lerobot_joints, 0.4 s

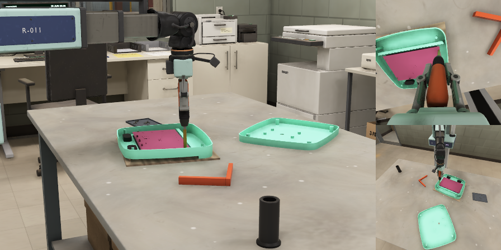R joints -16 89 94 94 0 -87 -144, 674 178 165, 2 2 -100, -34 -94 -3, 30. Torso joints 675. Base. Camera 55 -1239 473, 40 89 -23, 91 -41 -1
{"j1.pos": -16.0, "j2.pos": 88.8, "j3.pos": 93.7, "j4.pos": 93.7, "j5.pos": 0.0, "j6.pos": -87.2, "j7.pos": -144.0, "grip.pos": 31, "t1.pos": 675.2, "forward.pos": 0.0, "left.pos": 0.0, "turn_left.pos": 0.0}

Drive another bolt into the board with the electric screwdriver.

{"j1.pos": -16.1, "j2.pos": 88.4, "j3.pos": 100.2, "j4.pos": 100.1, "j5.pos": -0.7, "j6.pos": -89.9, "j7.pos": -143.1, "grip.pos": 21, "t1.pos": 674.7, "forward.pos": 0.0, "left.pos": 0.1, "turn_left.pos": 0.0}
